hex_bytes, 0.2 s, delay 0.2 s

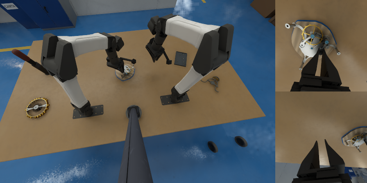R 126 510 453, -13 98 17, -78 0 -62, 23. L -109 571 405, 1 100 -1, -31 0 -95, 11. Camera 621, 0 92 39, 100 0 0

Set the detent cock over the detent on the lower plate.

7FC7FC7FE800800800B1180080080080480180BFBA
